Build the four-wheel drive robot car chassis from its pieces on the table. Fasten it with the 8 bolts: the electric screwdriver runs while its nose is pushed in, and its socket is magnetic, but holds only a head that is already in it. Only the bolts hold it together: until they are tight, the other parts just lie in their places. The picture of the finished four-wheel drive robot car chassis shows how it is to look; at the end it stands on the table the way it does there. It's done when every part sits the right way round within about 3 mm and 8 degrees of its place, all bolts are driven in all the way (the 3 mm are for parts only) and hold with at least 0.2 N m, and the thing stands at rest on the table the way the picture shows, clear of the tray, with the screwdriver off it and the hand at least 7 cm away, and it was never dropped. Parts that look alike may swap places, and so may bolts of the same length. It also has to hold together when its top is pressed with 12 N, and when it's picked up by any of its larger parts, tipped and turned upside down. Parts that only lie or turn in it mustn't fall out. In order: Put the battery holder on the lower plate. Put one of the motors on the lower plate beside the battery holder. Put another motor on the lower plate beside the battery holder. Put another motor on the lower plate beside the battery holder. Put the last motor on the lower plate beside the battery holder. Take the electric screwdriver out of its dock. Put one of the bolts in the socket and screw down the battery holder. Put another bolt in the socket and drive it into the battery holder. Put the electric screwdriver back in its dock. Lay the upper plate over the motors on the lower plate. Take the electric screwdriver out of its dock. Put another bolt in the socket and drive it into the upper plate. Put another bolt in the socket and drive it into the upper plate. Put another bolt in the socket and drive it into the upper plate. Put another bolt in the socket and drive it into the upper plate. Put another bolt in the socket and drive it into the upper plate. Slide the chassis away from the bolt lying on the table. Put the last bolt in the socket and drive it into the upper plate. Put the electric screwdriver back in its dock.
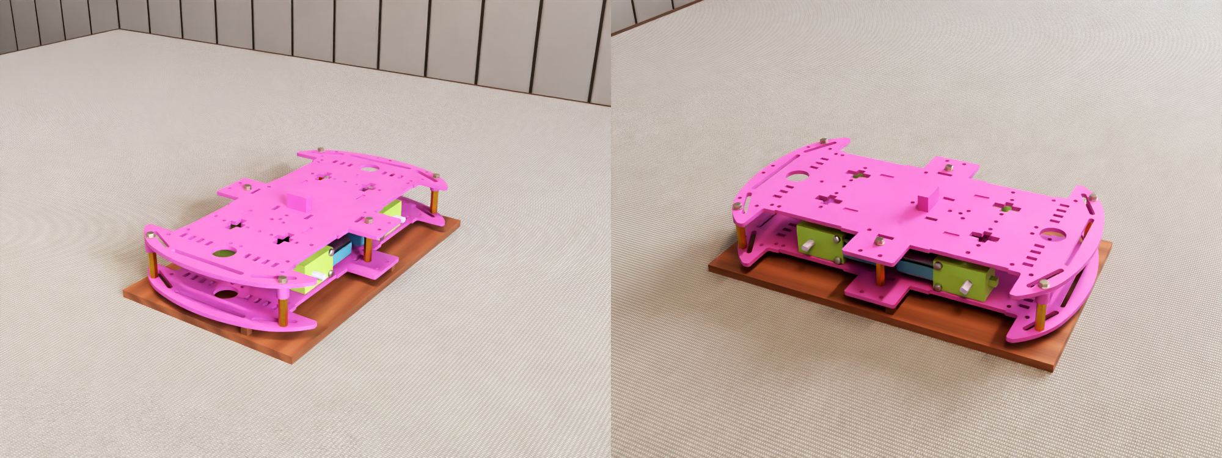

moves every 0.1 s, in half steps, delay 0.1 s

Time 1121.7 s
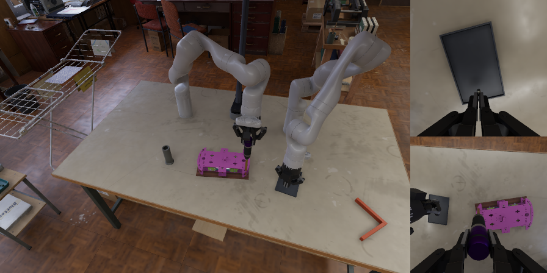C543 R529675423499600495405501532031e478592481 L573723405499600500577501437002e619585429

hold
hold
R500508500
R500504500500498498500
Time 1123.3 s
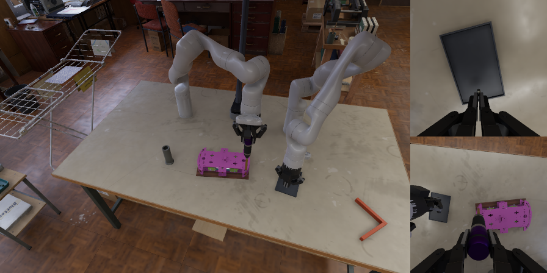C543 R529673423500600495404501527031e478591482 L573723405499600500577501437002e619585429

hold
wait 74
R500494500 L500496500
R500484500 L500484498500498500500
R500472500 L501472490496494502500
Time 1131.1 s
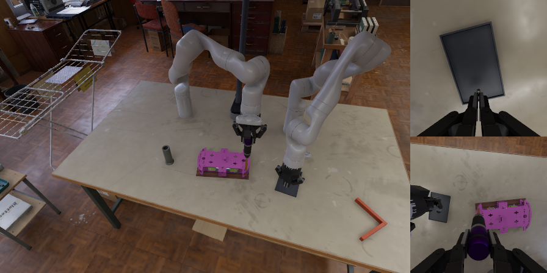C543 R529673423500600495404501527031e478591482 L573723405499600500577501437002e619585429

R500458500 L502468474493482507500
R500454500 L504470459489468511500
R500470500 L503468445486456517500
L499470442486448525500
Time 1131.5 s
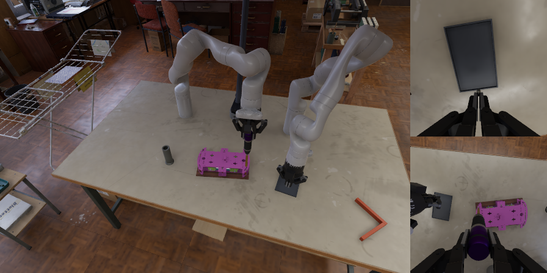C543 R529665423500600495404502527031e479591482 L574717400495600495585501447002e621581434

L491470447487446531500
L484472457491446535500
L473476470498448540500
L468484483504450544500
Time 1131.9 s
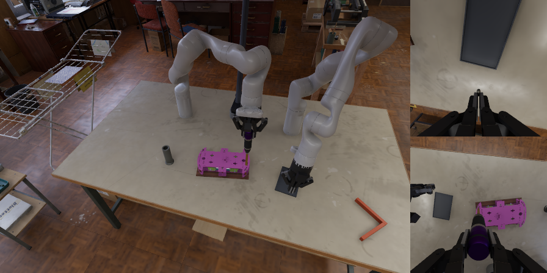C543 R529664423500600495404501527031e479591482 L571711389479596481597517482002e627578440

L462492497512454547500
L457496510516458549500
L456500526523462550500
L455498538529466550500
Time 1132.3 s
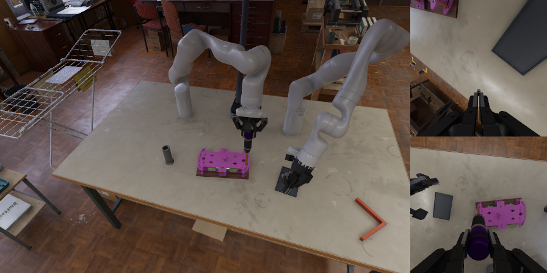C543 R529664423500600495404502527031e479591482 L563708388457587477587547517002e639582440

L456498548532470547500
L455498558536474545500
L460498564540478545500
L464498572544482542500
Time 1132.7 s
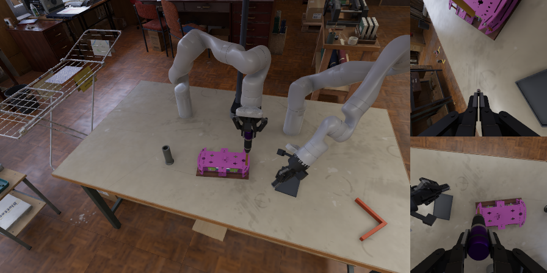C543 R529664423500600495404502527031e479591482 L553707396435574482560564548002e659597436

L471496579548486540500
L476492585550490538500
L484490586549494534500e567606506
L488490589551498529500
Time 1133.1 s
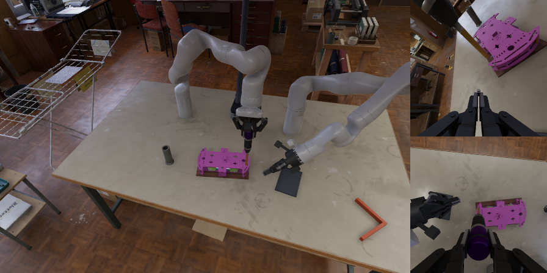C543 R529664423500600495404502527031e479591482 L547705411418557496536557574002e677620435

L493490595555502525500
L499490597554504523500
L507488594552506519500
L510490589550508516500
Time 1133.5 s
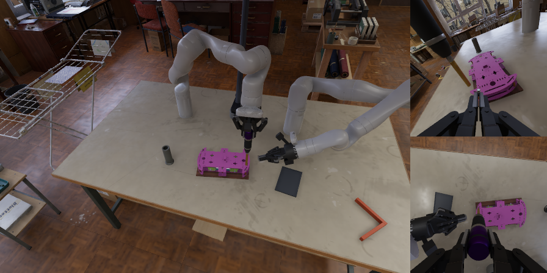C543 R529664423500600495404502527031e479591482 L546703430409539514527530592002e687638438

L511492575543510512500
L509494559533508509500
L508496539522506504500
L504498526512506503500
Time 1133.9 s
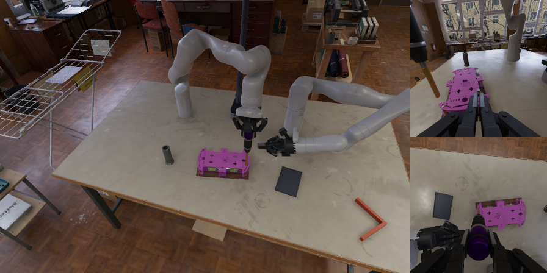C543 R529664423500600495404502527031e479591482 L549701445407523528530504595002e692649440

L503500512506504501500
hold
hold
hold
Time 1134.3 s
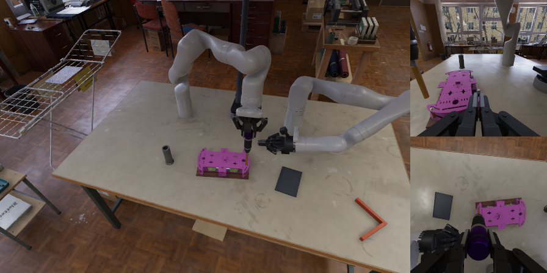C543 R529664423500600495404501527031e479591482 L550700448407520531532498595002e692650440

hold
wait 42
R500496502
R497488510
R494478525
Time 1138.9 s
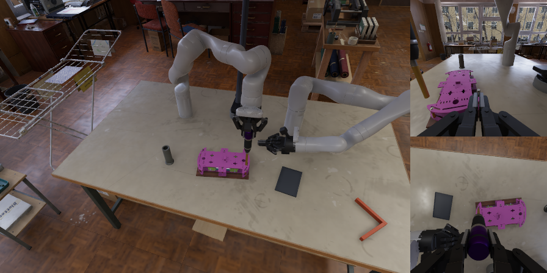C543 R529664423500600495404501527031e479591482 L549700448407520532532498595002e692650440

R488462543
R485452560
R482442572
R481438582
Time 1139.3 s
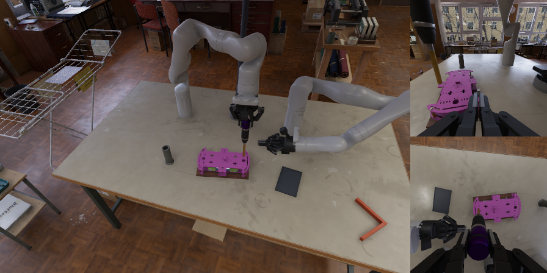C543 R527656433500600494404502527031e475583489 L550700448407520532532498595002e692650440

R480440590
R490448591
R517466581
R550482560
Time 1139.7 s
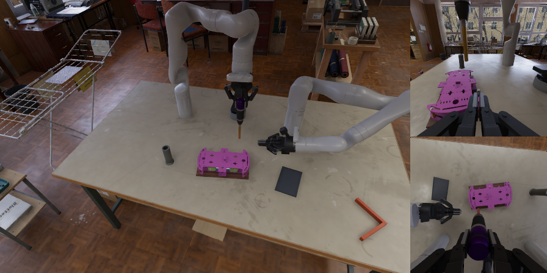C543 R524645451500600494404502528031e468571504 L550700448407520532532498595002e692650440

R580494519e554528473
R591500482
R585510468
R568516472
